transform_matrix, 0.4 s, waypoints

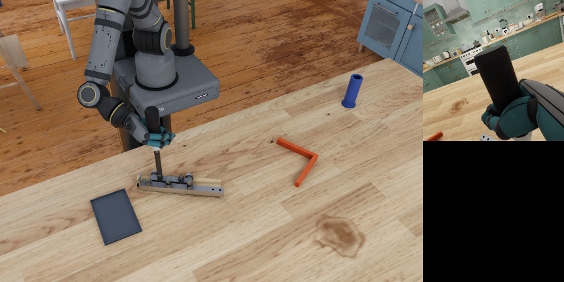R 463 -125 183, 29 87 -40, 94 -34 -4, 0, tips 12 39 101, 18 39 103, 4 37 102. Base. Camera 1116 -384 846, -62 36 -70, 49 87 1
matrix: 0.168 0.941 0.294 0.463 0.361 -0.336 0.870 -0.125 0.917 -0.040 -0.397 0.183; gripper: 0.000; thumb: 0.012 0.039 0.101; index: 0.018 0.039 0.103; middle: 0.004 0.037 0.102
base: 0.000 0.000 0.000

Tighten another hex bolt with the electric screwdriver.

matrix: 0.169 0.941 0.293 0.463 0.365 -0.336 0.868 -0.125 0.916 -0.040 -0.400 0.183; thumb: 0.022 0.061 0.089; index: 0.015 0.011 0.082; middle: 0.004 0.031 0.098
